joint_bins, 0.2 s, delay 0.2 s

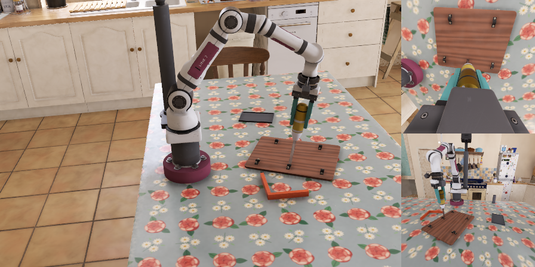R joints 5 30 91 -21 79 -93, 394 -28 174, -14 4 -99, 90 -42 -14, 36. Camera 45 -1306 819, 1 89 -46, 100 -4 -7

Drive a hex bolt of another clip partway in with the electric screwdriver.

128 128 128 128 127 128 84
